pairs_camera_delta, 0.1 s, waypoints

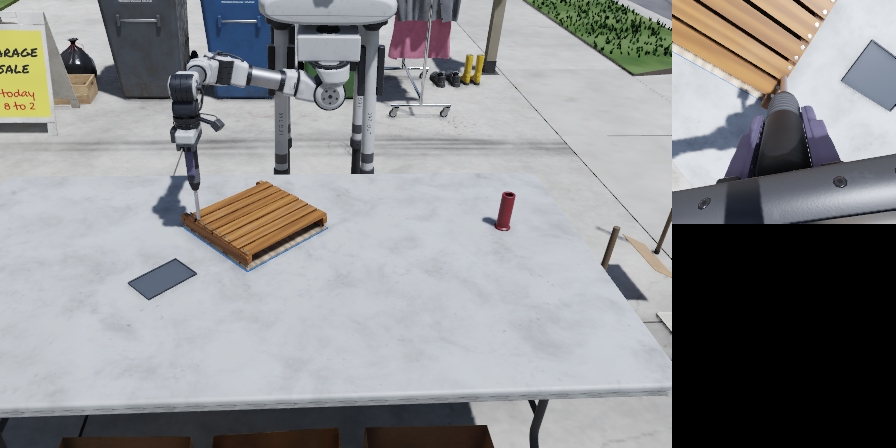R -387 -154 1583, -3 84 55, 2 55 -84, 34. Base. Camera 1727, 2 -84 -54

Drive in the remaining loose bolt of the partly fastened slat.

position x=+0 y=+3 z=+2 rotation rx=+0.1 ry=-0.2 rz=-0.1 grip=-13 | base forward=+0 left=+0 turn_left=+0.0
